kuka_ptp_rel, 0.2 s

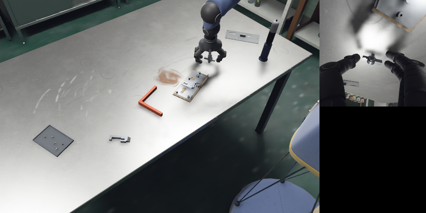R joints 108 18 -127 107 -73 -2 139, 743 -149 36, 14 -31 -94, 82 57 -7, 70, tips 0 -47 177, 15 45 179, -15 46 179. Torso joints 624. Base. Camera 95 848 997, 47 -45 -76, -70 -72 0

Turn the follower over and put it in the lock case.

PTP_REL {A1 -0.20, A2 -0.02, A3 -0.05, A4 -0.09, A5 0.07, A6 -0.17, A7 -0.01}
GRIP(69.9)
